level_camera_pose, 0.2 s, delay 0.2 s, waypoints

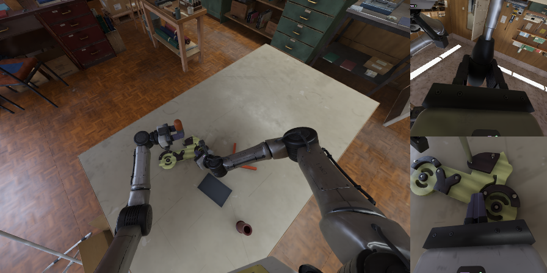R -41 707 269, -56 60 57, 71 0 70, 0. L -120 580 338, 96 -3 27, -27 0 96, 35. Base. Head -16 62. Camera 738, 0 88 47, 100 0 0
R490677317444560557571500570000 L470645334596497527473500596035 B500500500 E500500

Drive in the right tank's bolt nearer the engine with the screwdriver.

R490679317445561557571500570000 L470646334596498527473500596000 E498500
